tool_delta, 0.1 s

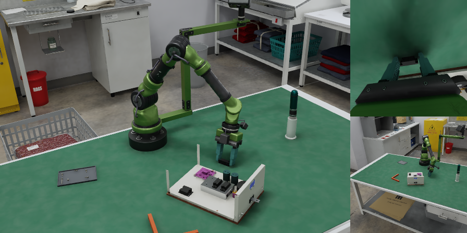R 164 888 1327, -14 97 -20, 80 0 -60, 51. Camera 905, -2 46 89, 100 4 0

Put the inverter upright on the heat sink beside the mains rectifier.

R500500500500500500497
